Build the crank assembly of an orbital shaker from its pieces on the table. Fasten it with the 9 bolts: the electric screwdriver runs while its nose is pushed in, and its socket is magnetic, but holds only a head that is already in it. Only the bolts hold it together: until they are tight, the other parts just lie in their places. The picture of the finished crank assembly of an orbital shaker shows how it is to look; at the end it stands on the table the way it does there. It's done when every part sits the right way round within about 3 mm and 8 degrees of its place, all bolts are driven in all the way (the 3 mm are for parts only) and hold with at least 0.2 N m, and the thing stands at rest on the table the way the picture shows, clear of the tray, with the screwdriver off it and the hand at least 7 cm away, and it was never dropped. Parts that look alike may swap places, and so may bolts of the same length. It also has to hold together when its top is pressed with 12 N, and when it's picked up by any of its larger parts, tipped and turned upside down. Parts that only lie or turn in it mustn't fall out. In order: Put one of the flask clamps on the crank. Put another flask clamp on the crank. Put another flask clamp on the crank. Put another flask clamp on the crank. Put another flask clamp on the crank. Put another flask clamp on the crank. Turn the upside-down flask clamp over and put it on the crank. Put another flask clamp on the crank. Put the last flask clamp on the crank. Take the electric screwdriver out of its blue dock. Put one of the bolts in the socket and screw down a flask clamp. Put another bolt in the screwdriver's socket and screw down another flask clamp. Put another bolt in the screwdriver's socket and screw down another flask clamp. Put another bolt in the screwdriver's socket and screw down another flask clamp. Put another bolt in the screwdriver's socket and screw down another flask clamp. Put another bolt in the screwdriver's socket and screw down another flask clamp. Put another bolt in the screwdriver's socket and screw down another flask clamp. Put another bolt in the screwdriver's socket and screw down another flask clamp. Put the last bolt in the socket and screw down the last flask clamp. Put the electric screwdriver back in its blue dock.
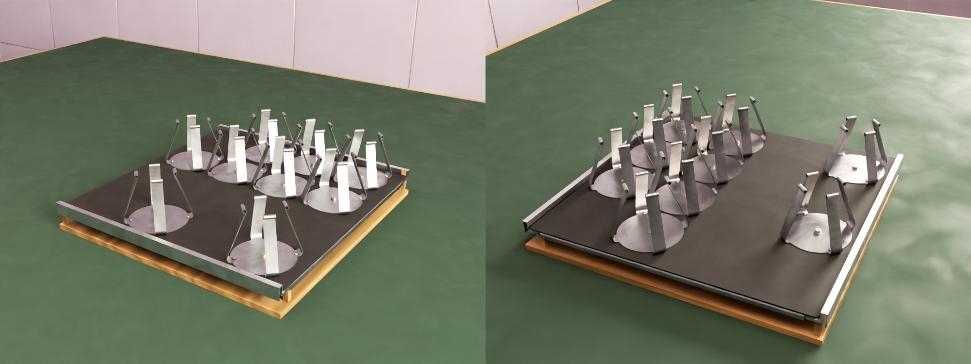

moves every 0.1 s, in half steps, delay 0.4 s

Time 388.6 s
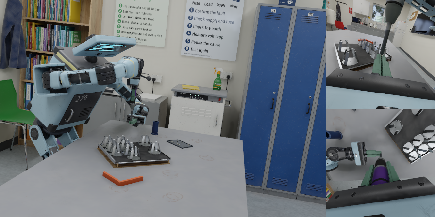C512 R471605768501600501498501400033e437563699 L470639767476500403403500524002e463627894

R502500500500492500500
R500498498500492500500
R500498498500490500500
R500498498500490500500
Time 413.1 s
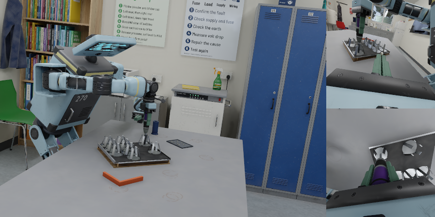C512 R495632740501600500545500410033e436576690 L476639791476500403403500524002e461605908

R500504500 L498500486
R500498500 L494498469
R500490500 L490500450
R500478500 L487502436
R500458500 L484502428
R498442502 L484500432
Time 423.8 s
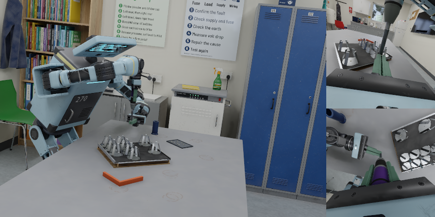C512 R471605768501600501538500408033e436558699 L470639767476501403403500524002e467623894

R498502502500434500500
R498506502500446500500
R498502502498462500500
R498502500498482500500 L500496500
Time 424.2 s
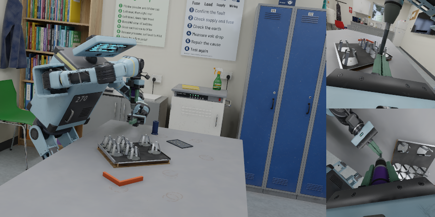C512 R471605768501600501575500434033e437561699 L470639767476500403403500524002e467623894

R500502500
hold
hold
hold
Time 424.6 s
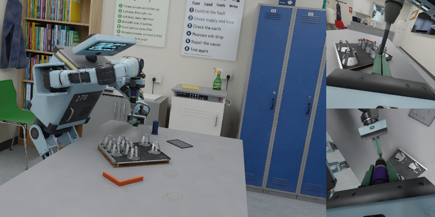C512 R471605768501600501597499474033e438562699 L470639767476501403403500524002e467623894

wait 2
R500504500500504500500
R500504500500510500500
R500502498500530500500
R500502498500552500500
R500504498500566500500
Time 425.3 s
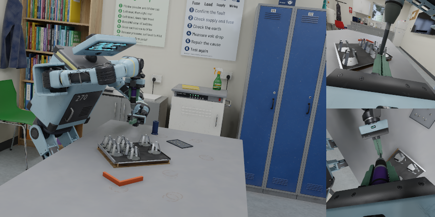C512 R471605768501600500597499476033e438562699 L470639767476500403403500524002e467623894

R500504498500570500500
R500502498500572500500
R500502500500572500500
R502502500500574500500
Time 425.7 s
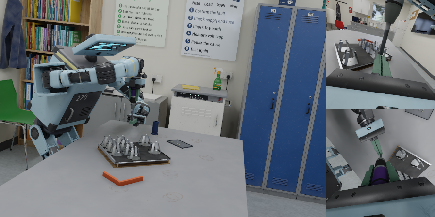C512 R471605768501600501590500456033e438562699 L470639767476500403403500524002e467623894

R500502500500574500500
R500502498500572500500
R500500498500572500500e492480499
R500500500500568500500
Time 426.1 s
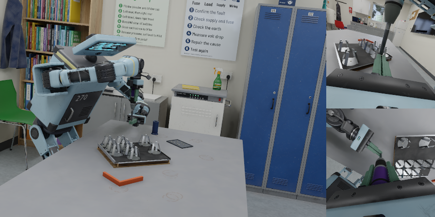C512 R471605768501600501556500417033e437559699 L470639767476500403403500524002e467623894

R502500502500558500500
R504498502500536500500 L500496500498500500500
R506502501500514500500
R502504498
